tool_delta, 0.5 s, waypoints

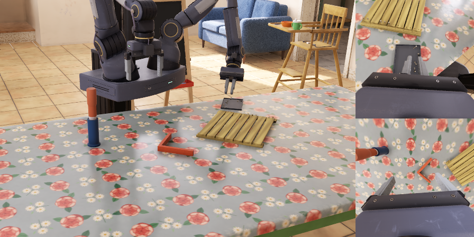R -109 423 1538, 0 100 0, 87 0 49, 110. L 253 625 2011, -19 67 -71, -97 0 26, 16. Base. Camera 1446, 1 36 93, 100 -2 0

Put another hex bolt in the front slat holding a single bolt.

R500500500500500500501 L467506503510515492500 B500500500
